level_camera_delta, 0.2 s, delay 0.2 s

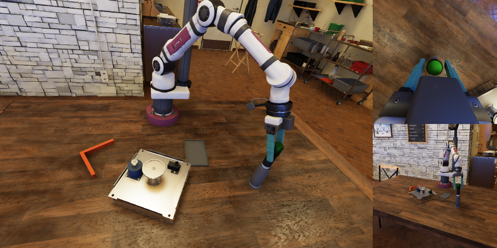R 329 389 372, 23 93 -27, -75 0 -66, 52. Camera 1329, 7 62 78, 99 -11 0

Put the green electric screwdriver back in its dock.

R499494502500500500518
